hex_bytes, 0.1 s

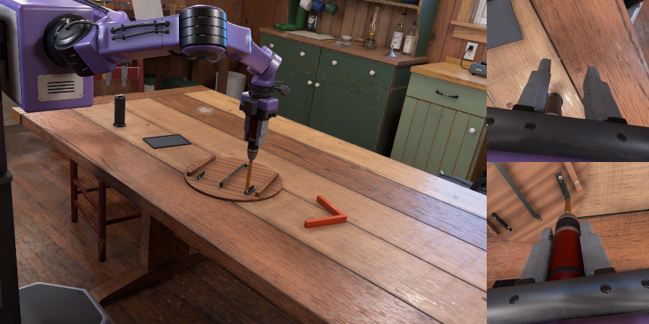R 85 455 1271, 0 100 0, 75 0 -66, 31. L -394 454 1675, 6 91 -41, -99 0 -15, 40. Base. Camera 639, 5 38 92, 99 -12 0

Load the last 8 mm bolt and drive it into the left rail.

806804815800800800FFF80080080080080080093A800800800
